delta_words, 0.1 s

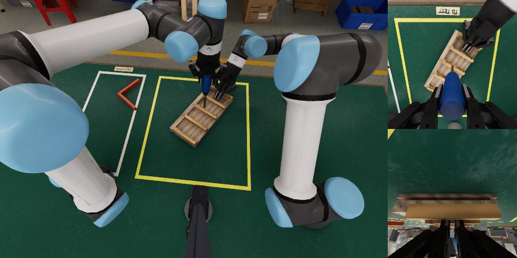R 122 805 618, -43 70 -58, 80 0 -60, 8. L 49 610 539, 0 100 1, 99 0 -10, 35. Camera 845, 0 88 47, 100 0 0

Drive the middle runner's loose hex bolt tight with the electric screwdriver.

R down 3 tipaway 0 open 1 L right 29 near 22 tipaway 0 close 15
